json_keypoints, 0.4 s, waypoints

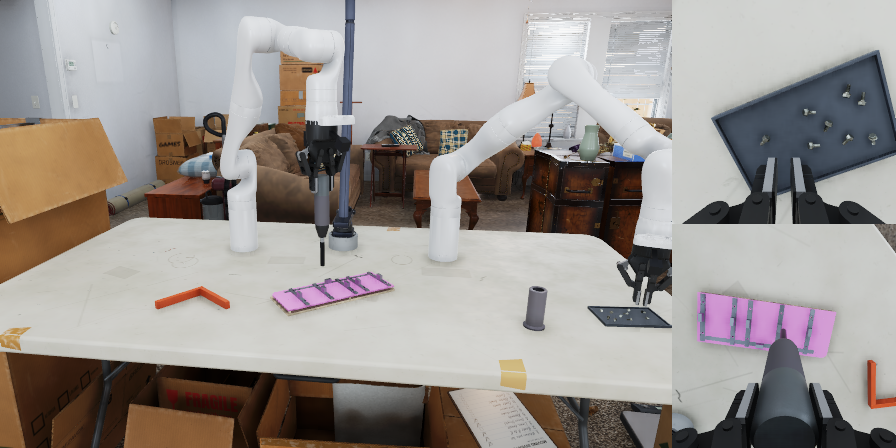R 431 -1 310, 0 0 -100, 71 -71 0, 37. L 425 765 59, 0 0 -100, -30 -95 0, 10. Camera 1583 190 542, -95 -13 -28, -13 99 0
{"right": {"points": [430.8, -0.5, 430.0, 411.0, 19.3, 309.9, 451.3, -21.1, 310.1]}, "left": {"points": [425.4, 765.5, 179.1, 420.7, 751.1, 59.1, 429.7, 779.4, 59.1]}}

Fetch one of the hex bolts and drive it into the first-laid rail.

{"right": {"points": [430.7, -0.5, 431.4, 424.0, 6.2, 311.4, 438.1, -8.0, 311.5]}, "left": {"points": [414.0, 726.8, 194.2, 404.4, 715.4, 74.2, 423.3, 738.5, 74.2]}}
